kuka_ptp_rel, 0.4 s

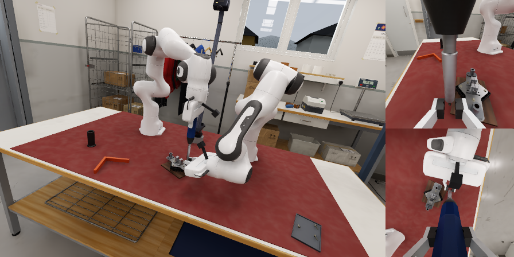R joints 39 17 7 99 -2 64 -43, 510 95 311, 0 0 -100, 100 0 0, 34. L joints -19 35 28 126 71 70 26, 512 104 124, -22 -96 -18, -98 22 0, 15. Camera 1262 304 576, -90 -25 -35, -31 94 13

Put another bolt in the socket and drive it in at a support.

R: PTP_REL {A1 -0.42, A2 -4.48, A3 -0.21, A4 6.62, A5 0.57, A6 -2.16, A7 1.93}
R: GRIP(24.2)
L: PTP_REL {A1 -0.55, A2 -0.51, A3 -1.18, A4 0.31, A5 -3.41, A6 1.57, A7 0.20}
